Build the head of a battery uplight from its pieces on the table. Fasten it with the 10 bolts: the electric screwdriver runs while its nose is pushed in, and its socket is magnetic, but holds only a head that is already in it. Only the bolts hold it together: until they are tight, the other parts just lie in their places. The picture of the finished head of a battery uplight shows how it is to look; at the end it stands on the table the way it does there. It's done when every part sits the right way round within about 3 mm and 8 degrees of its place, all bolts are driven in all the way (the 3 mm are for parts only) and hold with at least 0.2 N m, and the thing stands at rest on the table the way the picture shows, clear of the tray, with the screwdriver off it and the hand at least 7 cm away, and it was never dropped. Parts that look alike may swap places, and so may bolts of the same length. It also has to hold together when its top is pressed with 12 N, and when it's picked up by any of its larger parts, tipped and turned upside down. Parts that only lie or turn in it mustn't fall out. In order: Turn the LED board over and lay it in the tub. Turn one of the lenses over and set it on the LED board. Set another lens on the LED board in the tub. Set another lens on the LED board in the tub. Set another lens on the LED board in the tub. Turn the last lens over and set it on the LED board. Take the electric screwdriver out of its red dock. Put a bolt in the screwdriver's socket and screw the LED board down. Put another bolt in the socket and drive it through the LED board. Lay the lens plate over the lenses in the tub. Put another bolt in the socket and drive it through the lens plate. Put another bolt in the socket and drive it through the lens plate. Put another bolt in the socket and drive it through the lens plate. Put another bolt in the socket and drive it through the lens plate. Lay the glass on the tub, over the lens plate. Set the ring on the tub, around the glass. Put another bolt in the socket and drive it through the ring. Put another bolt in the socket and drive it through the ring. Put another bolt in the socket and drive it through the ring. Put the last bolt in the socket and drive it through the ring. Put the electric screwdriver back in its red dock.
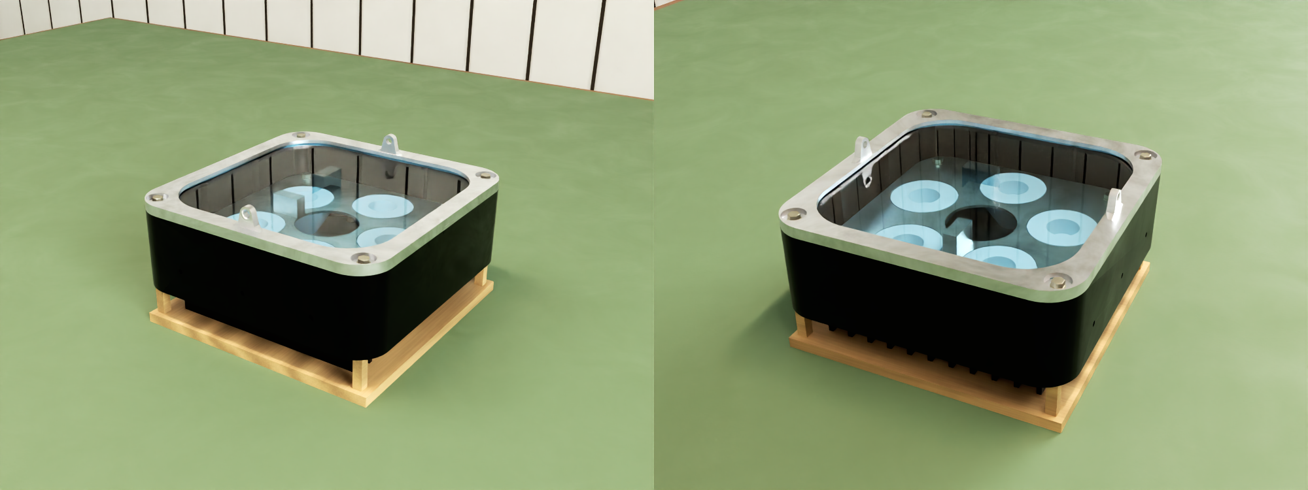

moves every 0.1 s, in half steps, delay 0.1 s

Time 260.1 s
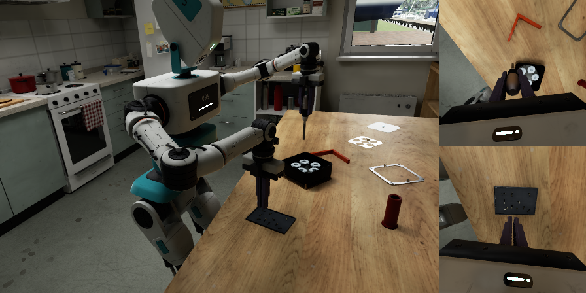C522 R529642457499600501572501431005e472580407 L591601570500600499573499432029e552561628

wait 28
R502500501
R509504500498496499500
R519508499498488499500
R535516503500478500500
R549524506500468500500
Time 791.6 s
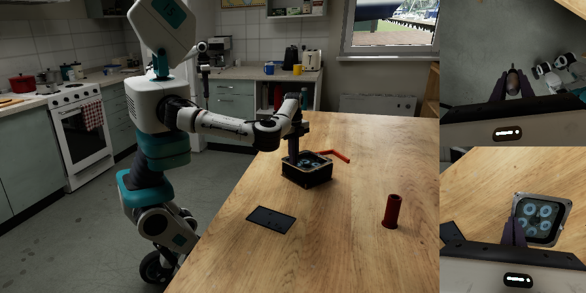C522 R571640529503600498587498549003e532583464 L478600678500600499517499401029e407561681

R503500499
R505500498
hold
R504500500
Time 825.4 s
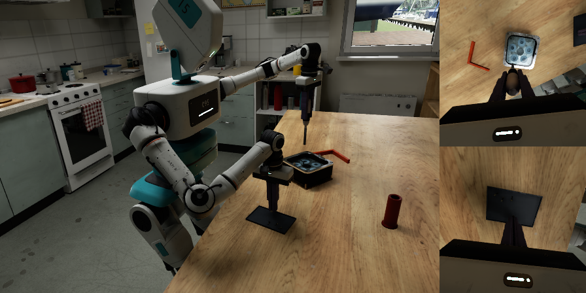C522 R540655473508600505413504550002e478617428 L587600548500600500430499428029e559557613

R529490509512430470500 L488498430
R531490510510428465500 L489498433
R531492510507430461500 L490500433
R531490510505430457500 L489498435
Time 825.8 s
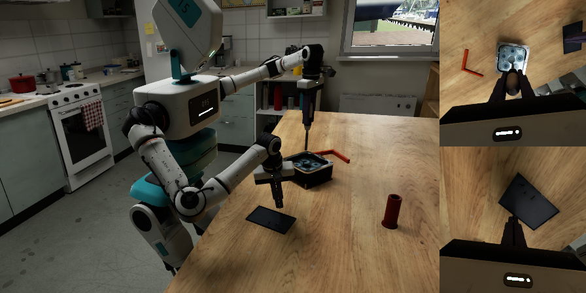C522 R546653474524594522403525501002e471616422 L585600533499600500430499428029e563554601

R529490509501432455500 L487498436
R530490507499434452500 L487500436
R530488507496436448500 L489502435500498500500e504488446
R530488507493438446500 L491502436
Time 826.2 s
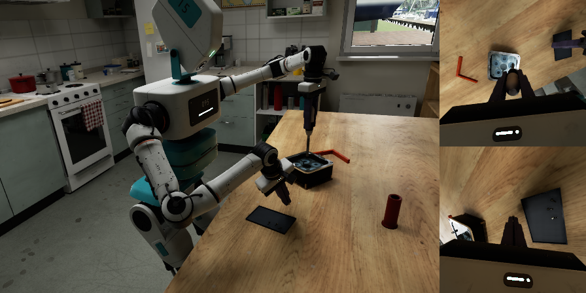C522 R553651476540583539429555456002e463617417 L582600519499600500431499428029e565552588

R532486508492442443500 L489500435
R532488508488444441500 L489500435
R530486507486448438500 L492498434
R528486506482452436500 L492498434
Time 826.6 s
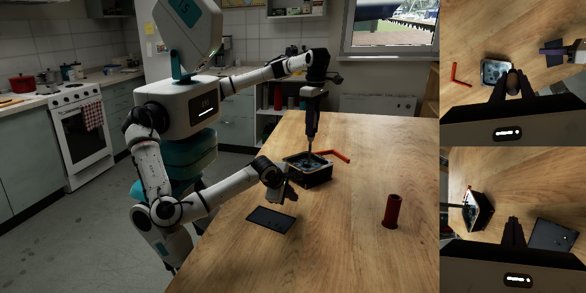C522 R560648477551567554482570431002e457619416 L580601505499600500431499428029e565551575

R528486506481456433500 L490498433
R528484506481460431500 L490498433e486490438
R526484507477462429500 L489500435
R526486507474466429500 L491502441
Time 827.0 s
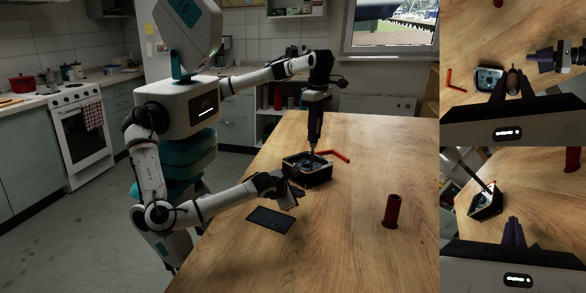C522 R567645478561546564539553425002e453624419 L578601490499600500431499428029e562550560

R525486504475474432500 L493504451
R522488505479480438500 L493506462
R516490504484484450500 L494506474
R510492503487490466500 L498506487
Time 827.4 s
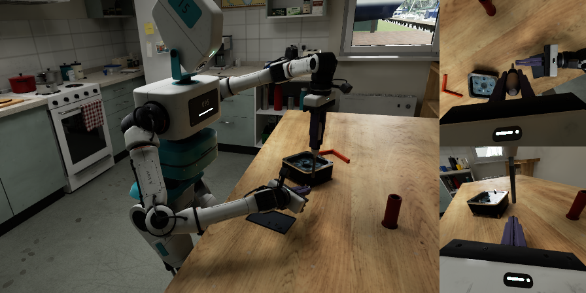C522 R572643479566526570570514430002e453630426 L576602480499600500431499428029e559550551

R506496501491494479500 L500504496
hold
hold
hold
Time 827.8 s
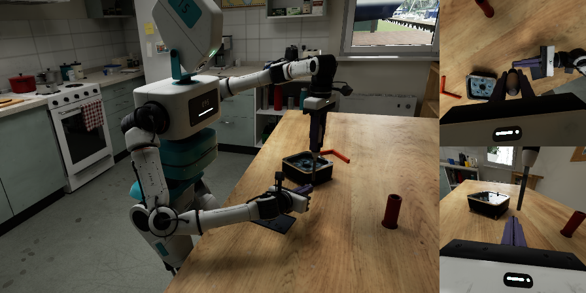C522 R573642479566521572573501432002e454632428 L576603479499600500431499428029e559551551

hold
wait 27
L499502502
L494510506
L493518508
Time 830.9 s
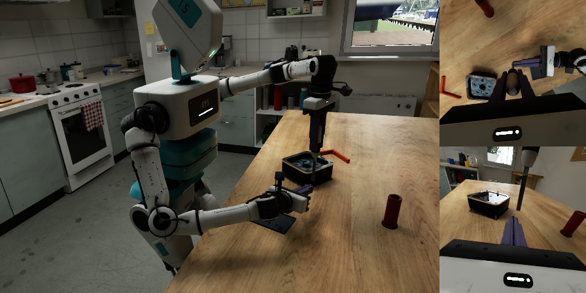C522 R573642479566521572573501432002e454632428 L576604479499600500431499428029e560551552

L493520508
L493516508
R500498500 L495510504
L497506501
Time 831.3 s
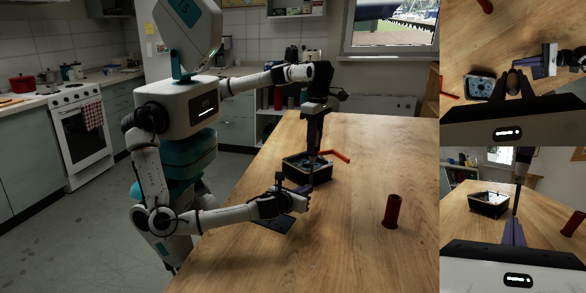C522 R573642479566521572573501432002e454632428 L574608481499600499431499428029e561553554

L500504500
L500504500500512500500
L500504500500544500500e500498500
R500496500501500498500 L500502500500572500500
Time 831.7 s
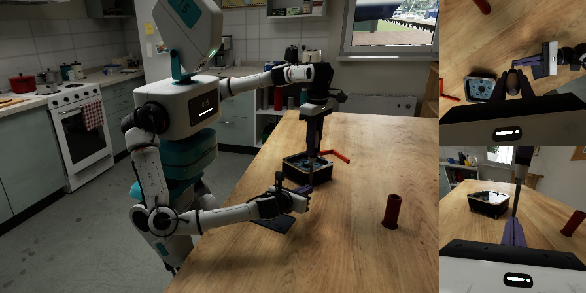C522 R573642479566522572573501432002e454632428 L574609480499600499421499439029e562554554

L500500500500582500500
L500502500501582498500
L500502500501582498500
L500502500500582500500e500502500
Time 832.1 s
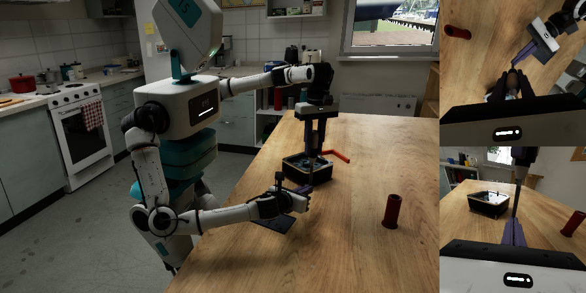C522 R573642479566522572573501432002e453632428 L574609480499600500400499497029e562555554

L500502500500582500500
L500502500500570500500
L500506500500538500500
R500496500504500497500 L500510500
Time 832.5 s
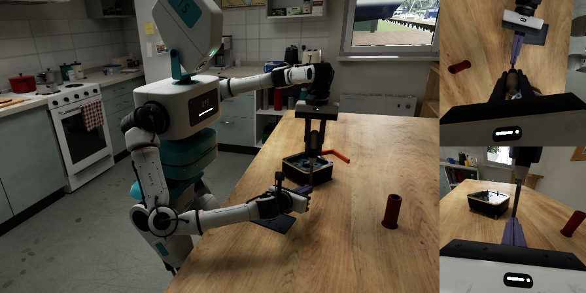C522 R573642479566522572573501432001e453632428 L574609480499600500410499543029e562556554

R501494503508500493500 L500512500
R503494504510500490500 L500512500
R503492504511500488500 L500510500
R501492503514500487500
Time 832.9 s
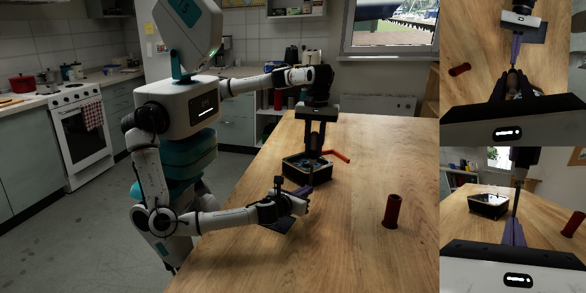C522 R574643480567514573573501432002e453635432 L574610480499600500410499544029e562556554

R501492503514500487500 L500504500
R502494501511500488500 L500502500
hold
hold
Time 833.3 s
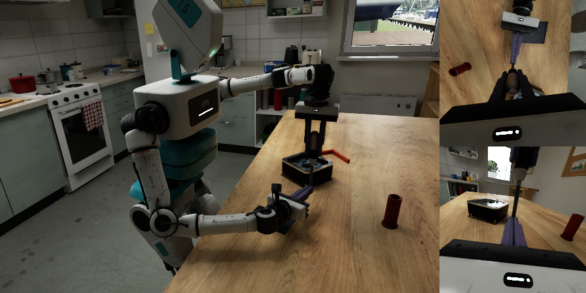C522 R574642480568504573573500432002e452638437 L574610480499600500410499544029e562556554

hold
hold
hold
hold
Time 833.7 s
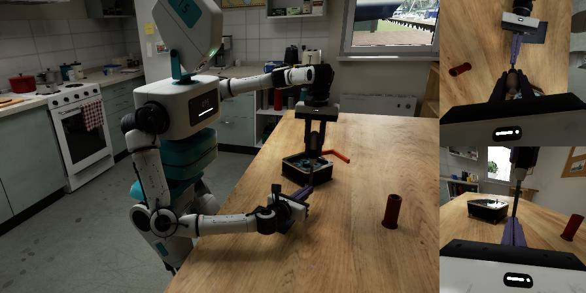C522 R574642480568504573573501432002e452638436 L574610480499600500410499544029e562556554

R499496502501498498514
R499496502501498498510
hold
L498504499
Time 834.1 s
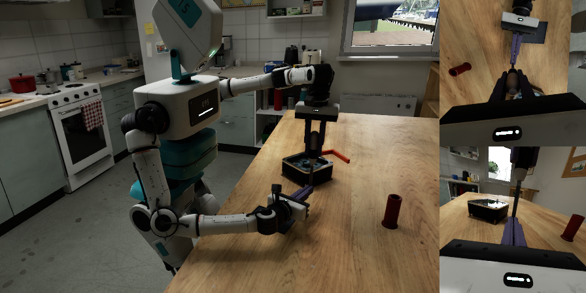C522 R574642480568504573573500432002e453638436 L574610480499600500410499544029e562556554

R500496500503500499500
hold
hold
hold
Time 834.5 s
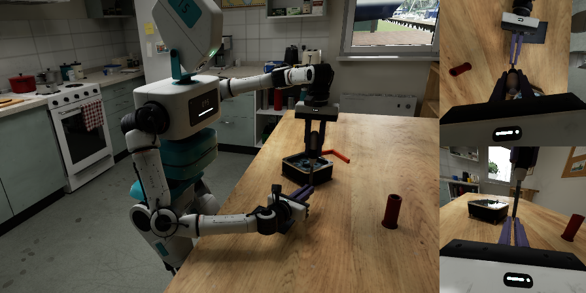C522 R574641480568503573573501432012e453638437 L574610480499600500410500544029e562556554

hold
L500496500
L500492500
L500486500
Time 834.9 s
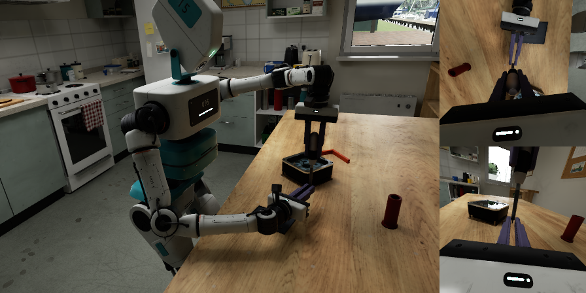C522 R574642480568503573574501432012e453638437 L574610480499600500410499543029e562557554

L500482500
L500476500
L500472500
L500472500
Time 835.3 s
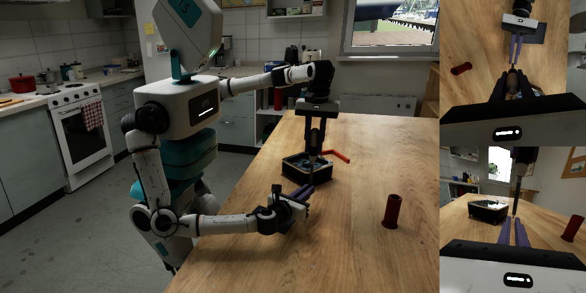C522 R574642480568503573573501432012e453638437 L574605480499600500410499543029e561554553

L498476499
L498480499
L500484500
Le496488503
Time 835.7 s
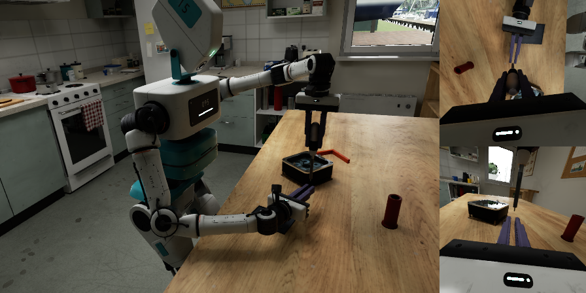C522 R574642480568503573573501432012e453638437 L574601480499600500410499543029e560552552

hold
hold
hold
hold
hold
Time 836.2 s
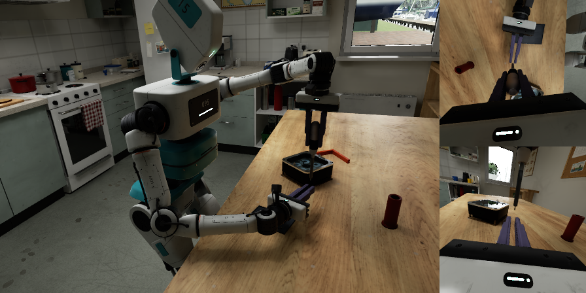C522 R574642480568503573573501432012e453638437 L574601480499600500410499543029e560551553

hold
hold
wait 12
R498500499497500501503 L503498504500498500500
R493502496493500505500 L509500514500490500500
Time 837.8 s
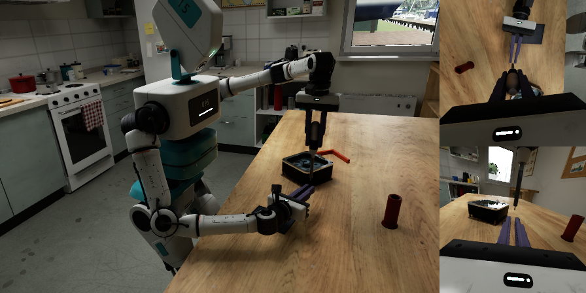C522 R574642480568504573573501432012e453638436 L574601480499600500410499543029e560551553

R486506492487500511500 L519500528500480500500
R477510488479500518494 L533500545500468500500
R467512482473500524500 L547500560500456500500
R458514477466498529500e486446429 L559502572500448500500
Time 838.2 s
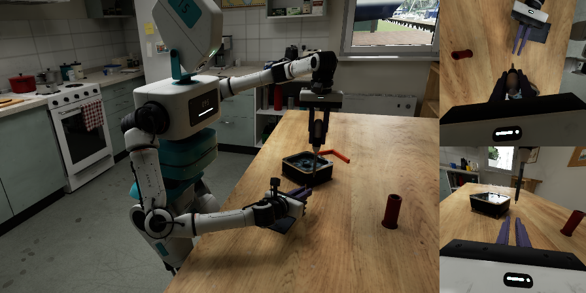C522 R569644477566524571573500432015e449631426 L581602490499600499402500520029e563552561

R451516473460498535500 L564502580502442501500
R448518470459498537500 L562504583502438501500e510500562
R446518469459498537500 L562506583503438499500
R446518469459498537500 L564504584501440498500
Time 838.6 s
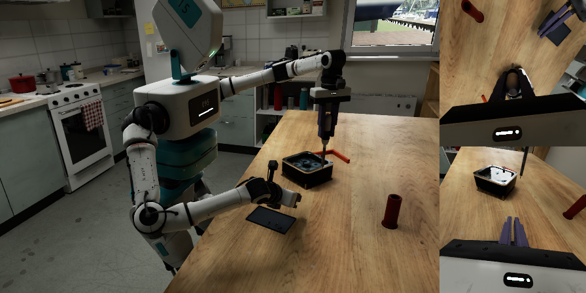C522 R558647471554560559574499433008e449617413 L595603507499600500403499474029e566553575

R446518466459498537492 L565506583500442500500
R446516466459498539500 L560508578500444500500
R446514466459496539500 L550510568502450501500e499502536
R446510466459496539500 L536512551502462501500
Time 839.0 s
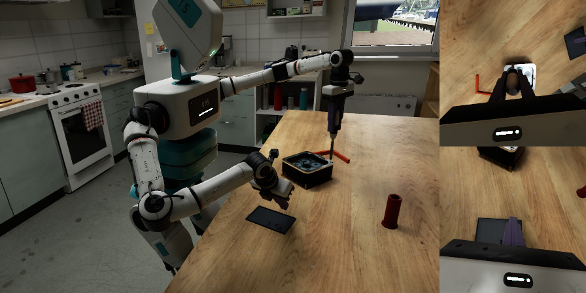C522 R546650463533588536575499434000e457607409 L609605525499600499423499437029e566555585

R444510470459498537500 L524512531501474498500
R445512471463498535500 L512514516501488498500
R453510473469496533500 L504510505500496500500
R465510477475496525500
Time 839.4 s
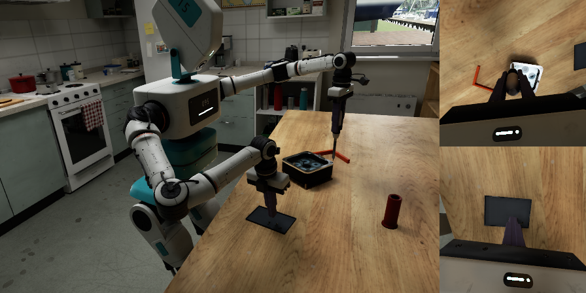C522 R535652457508599509576500435000e468601411 L612608529499600500431499427029e566556587

R475512484482498517500
R486512492491500509500
R496508500497500505500
hold
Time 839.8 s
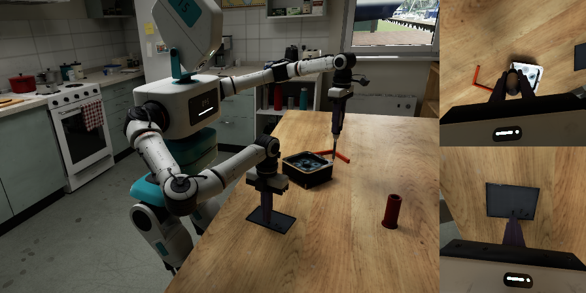C522 R532654455499600501577501436000e471600412 L612608529499600500431499427029e566556587

R500500500
hold
hold
hold
hold
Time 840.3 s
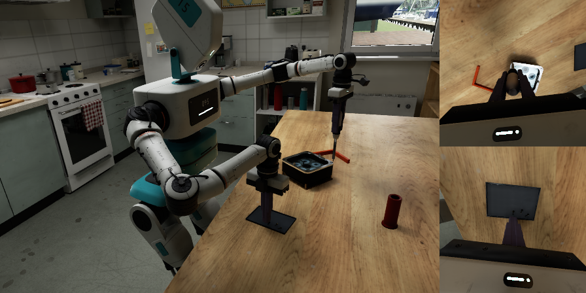C522 R532654455499600501577502436000e471600412 L612608529499600500431499427029e566556587

hold
hold
hold
hold
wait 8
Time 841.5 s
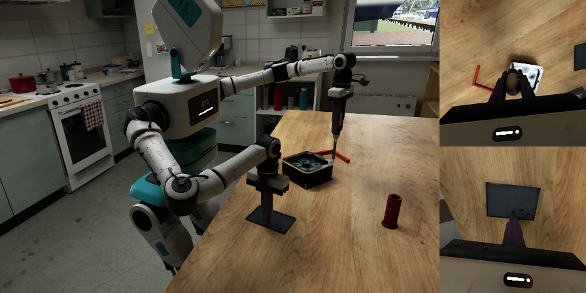C522 R532654455499600501577502436000e471600412 L612608529499600500431499427029e566556587

hold
hold
hold
hold
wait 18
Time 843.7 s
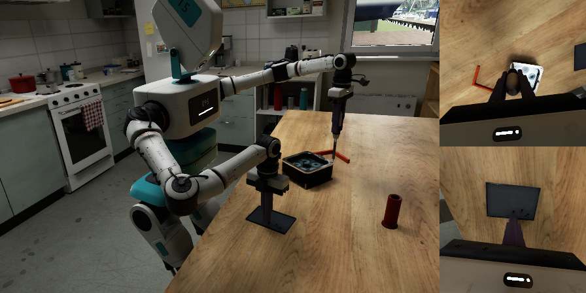C522 R532654455499600501577502436000e471600412 L612608529499600500431499427029e566556587

hold
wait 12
R503504504 L495504504
R508508507 L491512509
R513512509500502500500 L493512505
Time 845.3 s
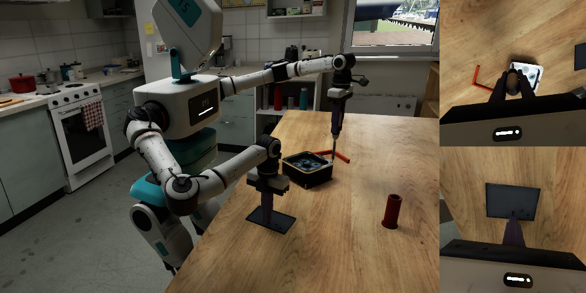C522 R532655455499600501577502436000e472601413 L611609530499600500431499427029e566557589

R515514510 L497510501
R511514508 L500508500
R508514507499502497500 L500508500
R504510505 L500508500
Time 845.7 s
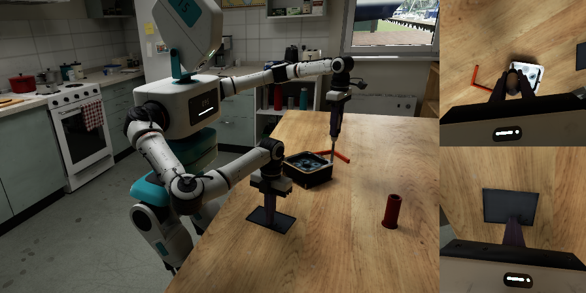C522 R535658457499600501576501435000e474602415 L611612530499600500431499427029e567558590

R503506504 L500506500
R505504507 L500506500
R508504511 L502508501
R509504512 L502508501
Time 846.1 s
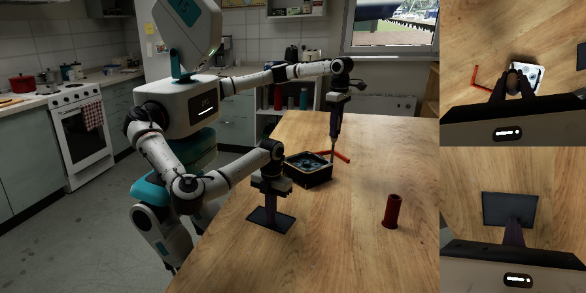C522 R536658459500600501576501435000e475602416 L611612530499600500431499427029e567559590

R509504512
R509504509 L500508500
R504500505500500500514
R496494498500500500508
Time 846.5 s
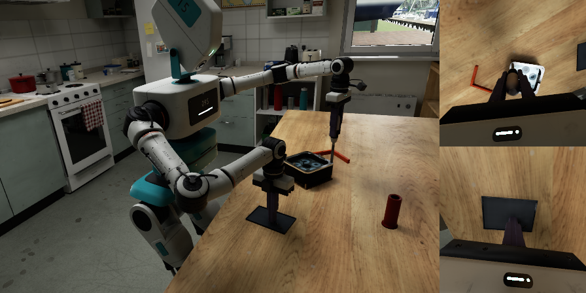C522 R538658461500600500576501435000e477602417 L611612530499600500431499427029e567559590

R489488492
R483482484 L499506502
R483482482
R485486485e486502488
